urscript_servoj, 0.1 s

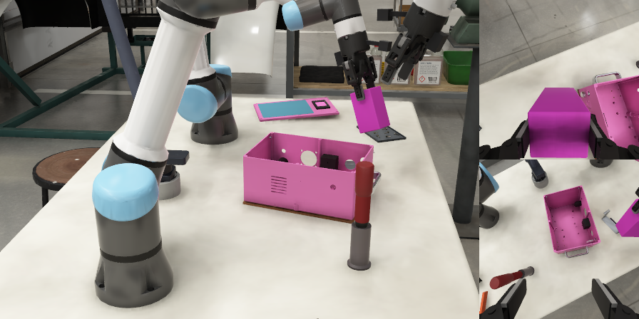R joints 15 22 61 63 80 42, 554 -103 345, -37 7 -93, 45 88 -11, 85. L joints 4 -7 123 134 75 -19, 509 189 225, 28 -28 -92, -46 -88 12, 67. Camera 427 -1422 690, -14 91 -38, 99 15 -2
servoj([0.2703, 0.3838, 1.0711, 1.1012, 1.4038, 0.7363]) # right
rq_move(1) # right
servoj([0.0783, -0.1300, 2.1500, 2.3360, 1.3137, -0.3337]) # left
rq_move(56) # left

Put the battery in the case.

servoj([0.2701, 0.4640, 0.9519, 0.9816, 1.3302, 0.8390]) # right
servoj([0.1097, -0.1584, 2.1842, 2.4492, 1.2212, -0.3635]) # left
rq_move(96) # left
